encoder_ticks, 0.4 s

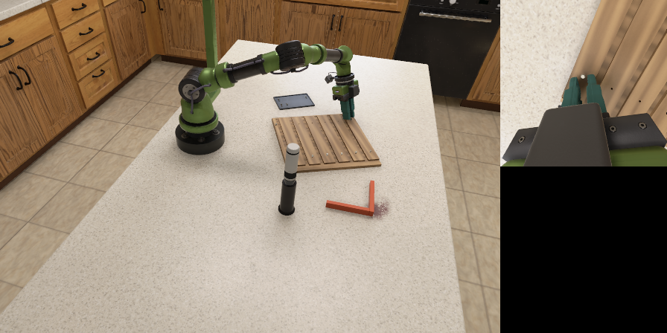R joints -5 66 59 76 -103 88 80, 483 275 33, 30 -18 -94, -53 -85 0, 14. Camera 465 -930 772, -22 72 -66, 95 30 1
1991,2794,2721,2909,876,3047,2962,14

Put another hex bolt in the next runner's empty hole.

1992,2784,2724,2912,882,3051,2954,14
